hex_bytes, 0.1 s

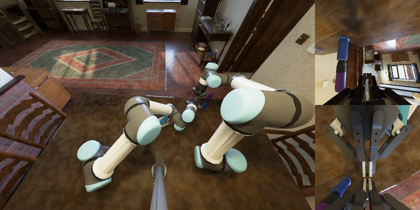R 347 688 626, -11 99 -11, -86 -4 50, 2. L 324 700 587, 45 39 80, -87 -4 50, 5. Camera 857, 0 79 61, 100 0 0

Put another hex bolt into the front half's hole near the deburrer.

800800800800800800C40800800800800800800FFF
